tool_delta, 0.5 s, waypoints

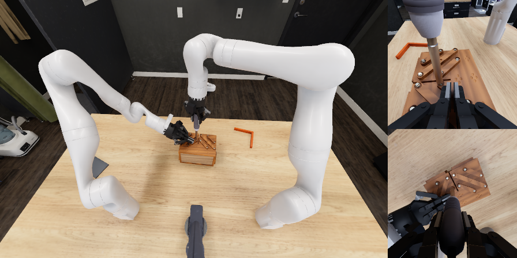R 12 503 478, -1 100 -1, 84 1 -55, 29. L -25 658 468, 86 46 -20, -23 0 -97, 4. Camera 1581, 0 77 64, 100 0 0

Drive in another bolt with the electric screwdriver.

R500499506500501500491 L498500500500500499502
